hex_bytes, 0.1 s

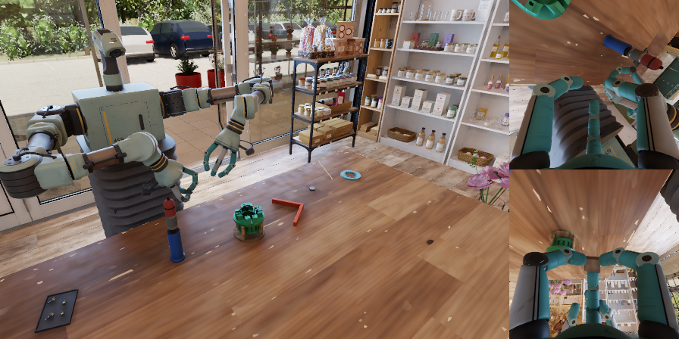R -224 534 872, 43 85 31, -13 -28 95, 20, tips 0 -21 132, 16 7 132, -15 7 131. L -140 474 912, -44 83 -33, 8 -33 -94, 40, tips 0 28 147, 24 -14 147, -24 -14 146. Base. Camera 1460, 0 46 89, 100 1 0

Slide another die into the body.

7E37F7858800800800F6A8008008008008008008008008007EC8088747FC7F47E2B7C800800800800800800800800800800800800
